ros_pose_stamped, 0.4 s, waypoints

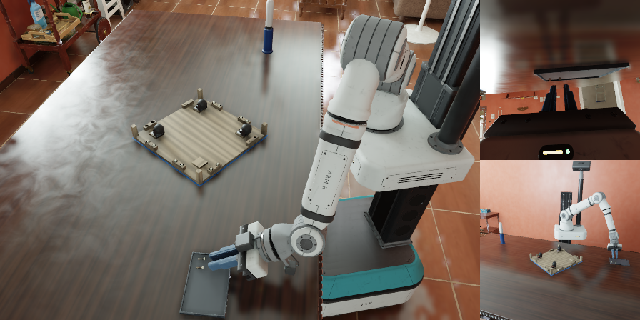R 586 365 37, 84 -19 -50, 22 98 0, 13. Base. Camera 612 829 776, -13 -72 -68, -99 17 0
pose: {position: {x: 0.5864, y: 0.3652, z: 0.0372}, orientation: {x: 0.095, y: 0.861, z: -0.054, w: 0.497}}
gripper: {position: 0.0134}
base: {forward: 0.0000, left: 0.0000, turn_left: 0.000}

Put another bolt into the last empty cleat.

pose: {position: {x: 0.5859, y: 0.3653, z: 0.0340}, orientation: {x: 0.095, y: 0.861, z: -0.053, w: 0.496}}
